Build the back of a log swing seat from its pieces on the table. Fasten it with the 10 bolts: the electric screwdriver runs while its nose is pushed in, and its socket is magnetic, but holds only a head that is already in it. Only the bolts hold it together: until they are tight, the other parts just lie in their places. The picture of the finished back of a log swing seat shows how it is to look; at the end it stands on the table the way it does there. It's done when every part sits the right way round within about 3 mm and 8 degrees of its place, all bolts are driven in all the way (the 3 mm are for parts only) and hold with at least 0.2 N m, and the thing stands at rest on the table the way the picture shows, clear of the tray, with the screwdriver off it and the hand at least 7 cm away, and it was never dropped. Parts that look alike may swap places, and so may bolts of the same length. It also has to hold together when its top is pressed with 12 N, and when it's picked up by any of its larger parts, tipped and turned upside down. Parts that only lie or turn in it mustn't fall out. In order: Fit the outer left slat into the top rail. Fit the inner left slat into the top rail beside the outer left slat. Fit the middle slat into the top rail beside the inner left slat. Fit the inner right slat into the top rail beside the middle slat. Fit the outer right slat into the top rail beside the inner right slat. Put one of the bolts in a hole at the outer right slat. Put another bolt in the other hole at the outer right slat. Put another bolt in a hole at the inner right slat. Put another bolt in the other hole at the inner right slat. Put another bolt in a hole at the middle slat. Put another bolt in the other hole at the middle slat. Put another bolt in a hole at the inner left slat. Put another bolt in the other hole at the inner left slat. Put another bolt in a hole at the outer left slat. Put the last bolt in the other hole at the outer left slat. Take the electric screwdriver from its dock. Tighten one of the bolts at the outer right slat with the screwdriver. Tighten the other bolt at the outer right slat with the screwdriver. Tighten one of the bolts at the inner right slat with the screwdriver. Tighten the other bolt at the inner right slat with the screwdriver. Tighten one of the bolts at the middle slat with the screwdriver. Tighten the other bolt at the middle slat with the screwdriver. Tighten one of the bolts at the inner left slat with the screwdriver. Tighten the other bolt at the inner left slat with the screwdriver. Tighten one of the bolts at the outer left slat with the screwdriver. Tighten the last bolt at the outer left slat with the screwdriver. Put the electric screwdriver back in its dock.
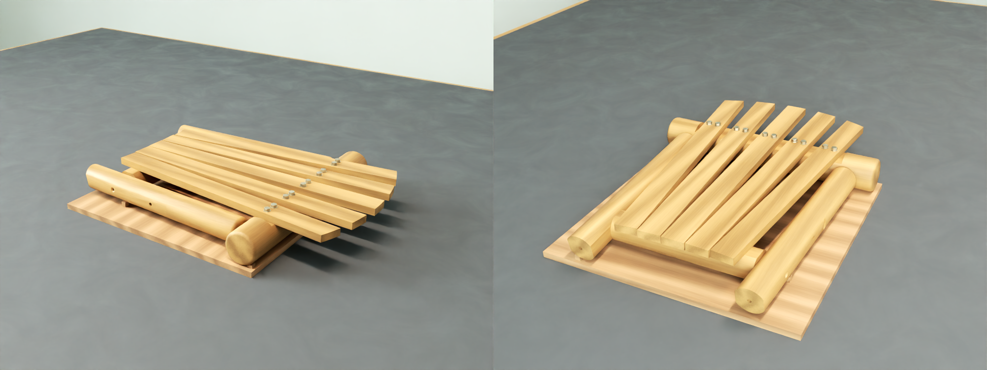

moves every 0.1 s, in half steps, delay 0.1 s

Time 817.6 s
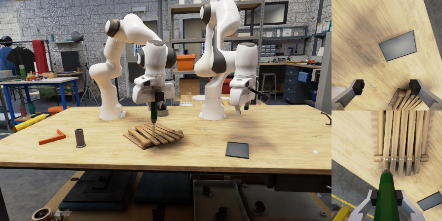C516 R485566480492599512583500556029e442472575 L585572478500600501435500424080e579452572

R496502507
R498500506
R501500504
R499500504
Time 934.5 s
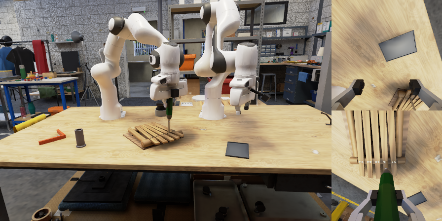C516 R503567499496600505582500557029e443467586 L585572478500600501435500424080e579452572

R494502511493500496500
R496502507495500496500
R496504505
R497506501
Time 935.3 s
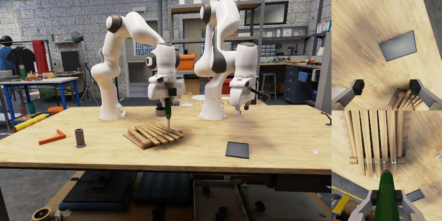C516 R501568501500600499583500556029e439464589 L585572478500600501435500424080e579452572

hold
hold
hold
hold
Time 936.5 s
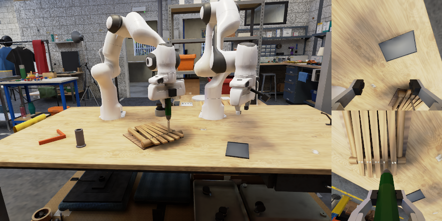C516 R501568501501600499582500557029e440464588 L585572478500600501435500424080e579452572

R500508500
hold
hold
hold
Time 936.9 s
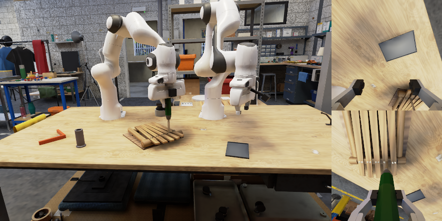C516 R501568501500600499583500557029e440464588 L585572478500600501435500424080e579452572

hold
R498510499
hold
hold
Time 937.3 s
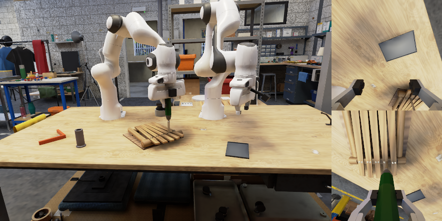C516 R501569501500600499582500557029e440464588 L585572478500600501435500424080e579452572

R499510502
hold
hold
R498510499
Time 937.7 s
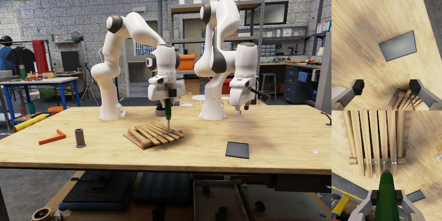C516 R501569501500600499583501556029e440464588 L585572478500600501435500424080e579452572

hold
hold
hold
hold
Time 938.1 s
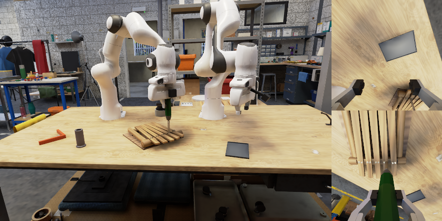C516 R501569501500600499582500557029e440464588 L585572478500600501435500424080e579452572

hold
R498510499
hold
hold
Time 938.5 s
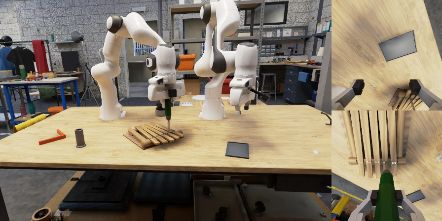C516 R501569501500600499582500557029e440464588 L585572478500600501435500424080e579452572

R500510500
hold
hold
R497510501
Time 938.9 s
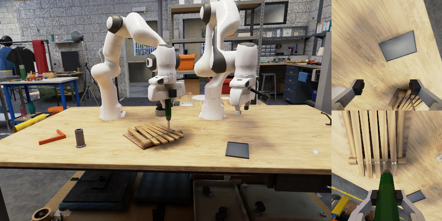C516 R501569501500600499582500557029e440464588 L585572478500600501435500424080e579452572

hold
R498510499
R500512500
hold
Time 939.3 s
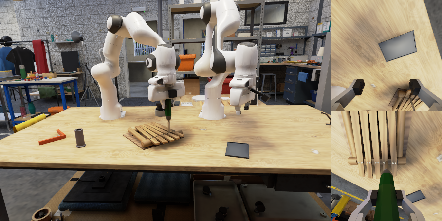C516 R501569501500600499582500557029e440464588 L585572478500600501435500424080e579452572

hold
hold
hold
hold
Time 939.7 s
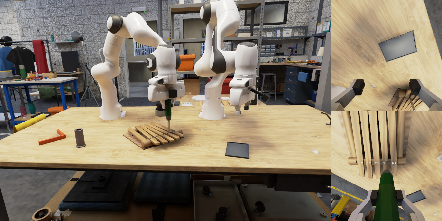C516 R501570501500600499582500557029e440465588 L585572478500600501435500424080e579452572

hold
hold
hold
hold
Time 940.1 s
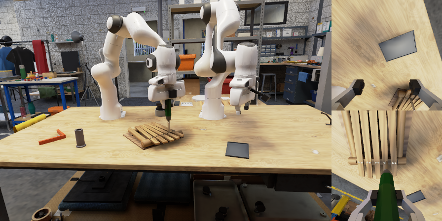C516 R501570501500600499582500557029e440465588 L585572478500600501435500424080e579452572

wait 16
R498504499
R500498500
R500494500
R500494500
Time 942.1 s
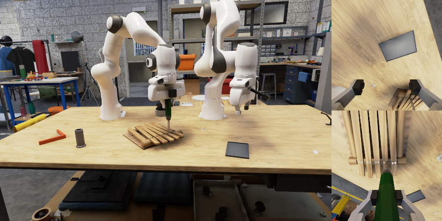C516 R501569501500600499582500557029e440464588 L585572478500600501435500424080e579452572

R500494500
R500492500
R500492500501490498500
R499492497501480498500
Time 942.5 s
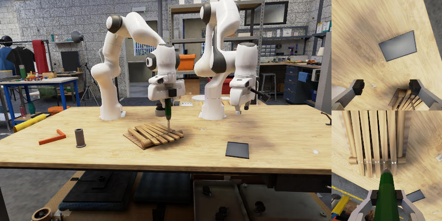C516 R501568501500600499582500557029e440464588 L585572478500600501435500424080e579452572

R499494497500484500500
hold
hold
hold
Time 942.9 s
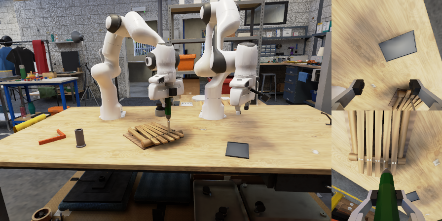C516 R501568501501600499576500565029e439464588 L585572478500600501435500424080e579452572

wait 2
R502498501
R502494501
R504490499502502501500
R515490494505504504500e518512497
R524492491510508508500
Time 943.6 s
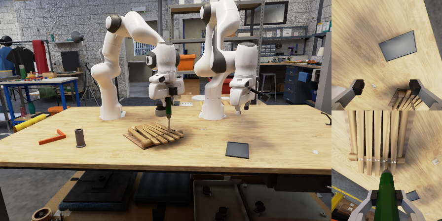C516 R502566501500600500577500564029e439464588 L585572478500600501435500424080e579452572

R535496490513510511500
R534498486513512511500
R526500492512508508500
R516500495507506504500
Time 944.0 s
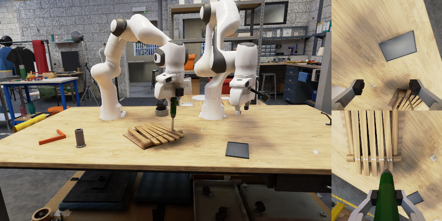C516 R509566498493599510582500558029e446470584 L585572478500600501435500424080e579452572

hold
hold
hold
hold
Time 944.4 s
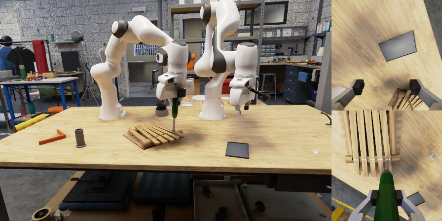C516 R510566498492599512583500556029e448473583 L585572478500600501435500424080e579452572

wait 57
R498500506
R497502510
R498502508
R496502505
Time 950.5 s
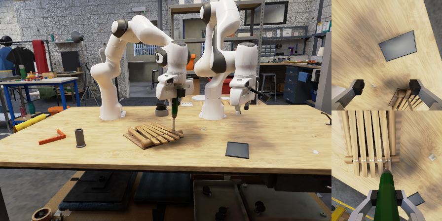C516 R510567499493599512583500556029e448472583 L585572478500600501435500424080e579452572

R496502505
R497502503
hold
R497500501
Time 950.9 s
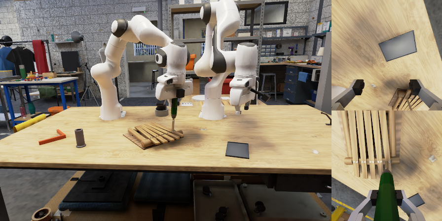C516 R509567500492599512583500556029e447471584 L585572478500600501435500424080e579452572

R499500502
R499500504
R499500504498500499500
R496500505496500499500
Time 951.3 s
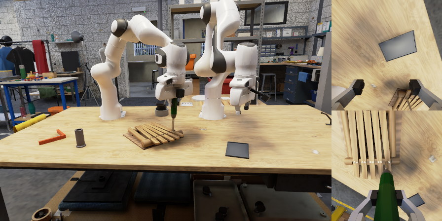C516 R509567501493599511583500556029e447471584 L585572478500600501435500424080e579452572

R496500507495500496500
R493500508491500495500
R492500510491500495500
R494500511491500495500
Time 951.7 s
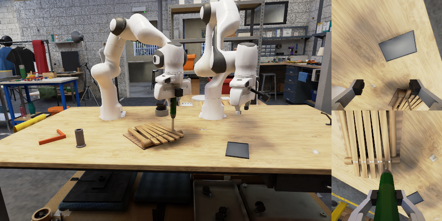C516 R508567502496600506583500556029e445468586 L585572478500600501435500424080e579452572

R492500510492500493500
R493500508493500496500
R496502505495500496500
R497504503
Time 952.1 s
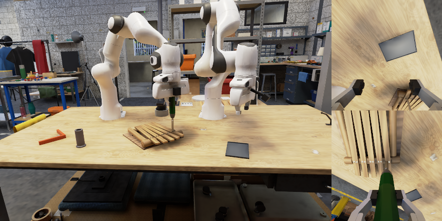C516 R507567504500600500583500556029e441465589 L585572478500600501435500424080e579452572

R497506501
hold
R500508500
hold
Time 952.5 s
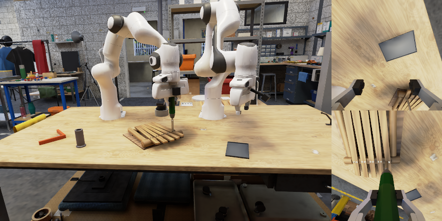C516 R506568504501600499583500556029e441464590 L585572478500600501435500424080e579452572

hold
hold
hold
hold
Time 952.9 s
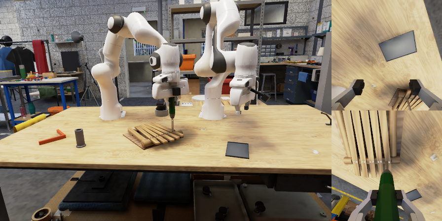C516 R506568504501600499583500556029e441464589 L585572478500600501435500424080e579452572

hold
hold
hold
R500508500
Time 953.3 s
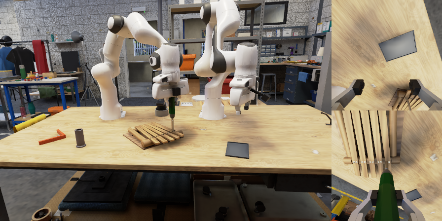C516 R506568504501600499583500556029e441464589 L585572478500600501435500424080e579452572

R500510500
R499510502
R499510502
hold
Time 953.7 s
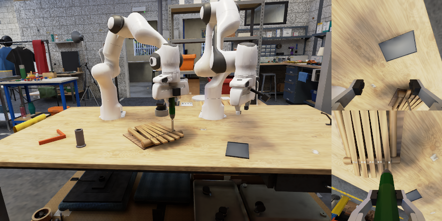C516 R506568504501600499583500556029e441465589 L585572478500600501435500424080e579452572

hold
hold
hold
hold
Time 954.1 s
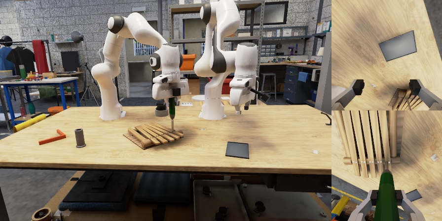C516 R506568504500600499583500556029e441465589 L585572478500600501435500424080e579452572

hold
R499510502
hold
R500510500
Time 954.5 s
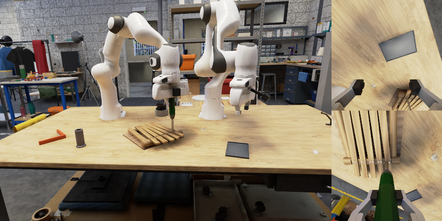C516 R506569504501600499583500556029e441465589 L585572478500600501435500424080e579452572

hold
hold
hold
hold
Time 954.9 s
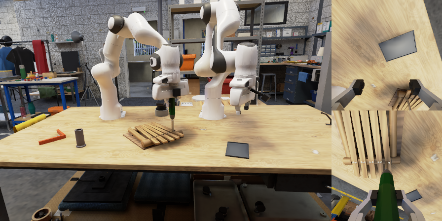C516 R506569504500600499583500556029e441465589 L585572478500600501435500424080e579452572

R500510500
hold
hold
hold
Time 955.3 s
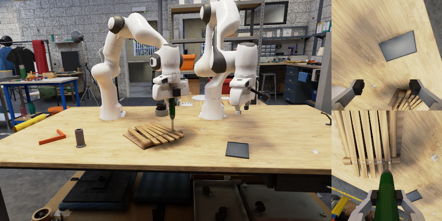C516 R506569504500600500583500556029e442465589 L585572478500600501435500424080e579452572

hold
R499510502
hold
R500510500
